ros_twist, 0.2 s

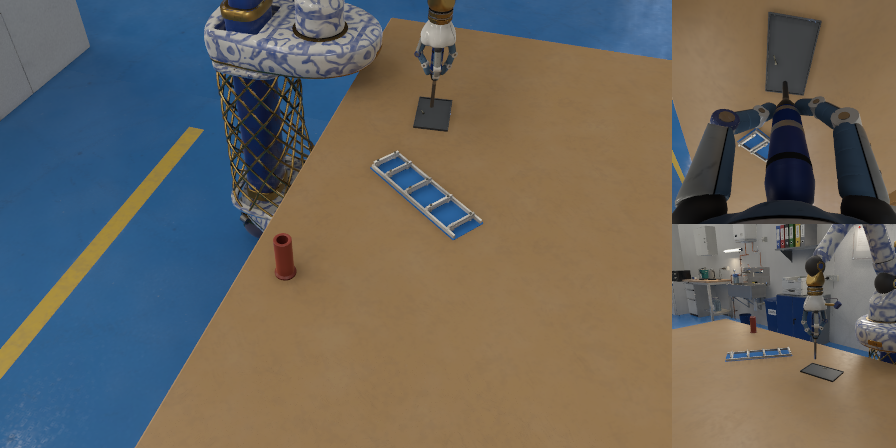R 424 -123 160, 1 1 -100, 96 -27 0, 20, tips 0 -17 146, 21 10 146, -10 9 145. Base. Camera 667 -1580 1056, -24 67 -71, 94 33 -1

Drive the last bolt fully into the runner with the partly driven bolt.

twist: {linear: {x: -0.051, y: 0.034, z: -0.045}, angular: {x: 0.03, y: -0.01, z: 0.59}}
gripper: {position: 0.018}
thumb: {thumb_x: 0.000, thumb_y: 0.000, thumb_z: 0.000}
index: {index_x: 0.000, index_y: 0.000, index_z: 0.000}
middle: {middle_x: 0.000, middle_y: 0.000, middle_z: 0.000}
cmd_vel: {linear: {x: 0.000, y: 0.000}, angular: {z: 0.00}}
